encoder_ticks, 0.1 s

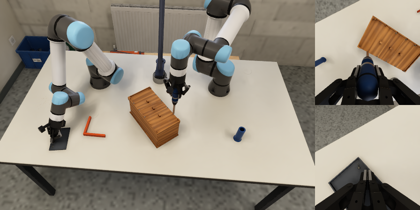R joints -31 23 137 191 92 3, 564 -577 31, 43 -29 -85, -57 -82 -1, 2. L joints 25 -5 99 94 90 3, 417 107 325, 1 -1 -100, -38 -93 0, 34. Camera 1195 72 1197, -62 -5 -78, -8 100 0
1694,2312,3606,4222,3091,2082,2,2332,1988,3170,3120,3074,2079,34

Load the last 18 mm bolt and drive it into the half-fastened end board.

1694,2289,3605,4198,3091,2083,0,2331,1987,3169,3119,3072,2078,24
